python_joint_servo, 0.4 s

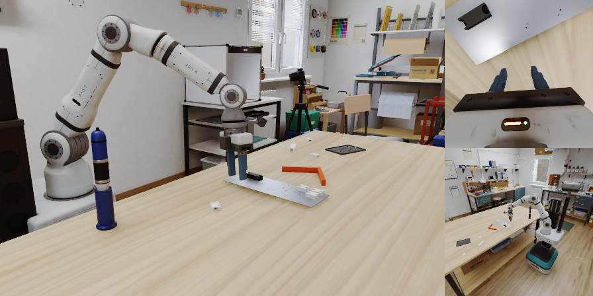R joints 68 27 95 -5 53 -38, 262 -529 823, -3 -9 -100, -46 -89 10, 51. Torso joints 306. Base. Camera -544 -1025 1147, 80 54 -25, 56 -83 0
arm.servo_j([1.179, 0.478, 1.665, -0.086, 0.931, -0.658])
arm.gripper.move(0.051)
torso.move(0.306)
base.move(0.000, 0.000, 0.000)

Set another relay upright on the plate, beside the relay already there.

arm.servo_j([1.413, 0.347, 1.921, 0.330, 0.598, -0.997])
arm.gripper.move(0.048)
